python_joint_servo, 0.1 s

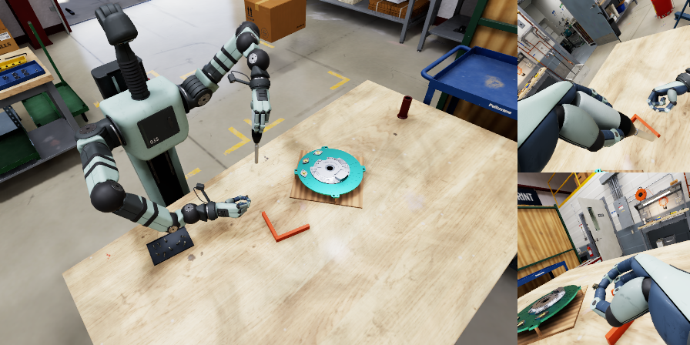R joints 96 17 33 96 -55 21 -17, 525 83 126, -2 98 -19, 97 7 24, 0, tips 15 35 90, 16 46 91, 6 37 53, -8 36 46. L joints 158 51 54 106 50 -31 -47, 476 189 352, 1 -21 -98, -88 47 -11, 27, tips 12 -19 105, 19 -59 105, 5 -59 105, -9 -36 47. Torso joints 630. Base. Camera 1116 -308 983, -55 42 -72, 66 75 -7
right.servo_j([1.677, 0.297, 0.575, 1.674, -0.960, 0.362, -0.292])
right.gripper.move(0.000)
right.move_thumb(0.015, 0.035, 0.090)
right.move_index(0.016, 0.046, 0.091)
right.move_middle(0.006, 0.037, 0.053)
right.move_ring(-0.008, 0.036, 0.046)
left.servo_j([2.757, 0.894, 0.938, 1.843, 0.878, -0.541, -0.812])
left.gripper.move(0.027)
left.move_thumb(0.012, -0.019, 0.105)
left.move_index(0.019, -0.059, 0.105)
left.move_middle(0.005, -0.059, 0.105)
left.move_ring(-0.009, -0.036, 0.047)
torso.move(0.630)
base.move(0.000, 0.000, 0.000)

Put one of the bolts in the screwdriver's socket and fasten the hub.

right.servo_j([1.597, 0.253, 0.640, 1.672, -1.001, 0.421, -0.257])
right.move_thumb(0.017, 0.045, 0.084)
right.move_index(0.018, 0.036, 0.086)
right.move_middle(0.005, 0.037, 0.053)
left.servo_j([2.763, 0.901, 0.937, 1.845, 0.880, -0.550, -0.820])
left.gripper.move(0.012)
left.move_thumb(0.014, -0.047, 0.095)
left.move_index(0.018, -0.047, 0.102)
left.move_middle(0.005, -0.042, 0.097)
